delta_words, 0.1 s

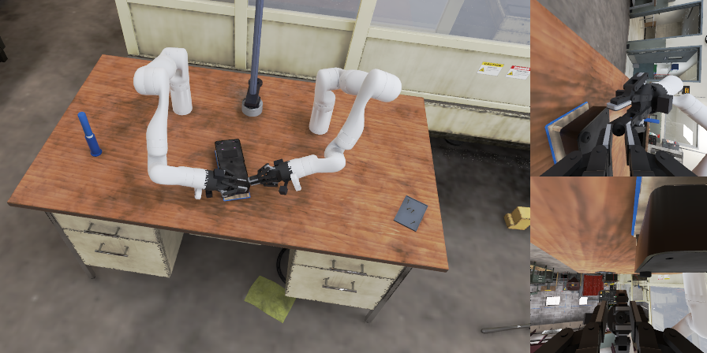R -26 1270 949, 93 35 11, -12 0 99, 28. L 33 1253 962, -93 34 -11, -34 -94 -4, 15. Camera 2151, 4 79 62, 100 -5 0

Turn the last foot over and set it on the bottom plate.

R right 2 up 2 away 1 open 3 L close 6
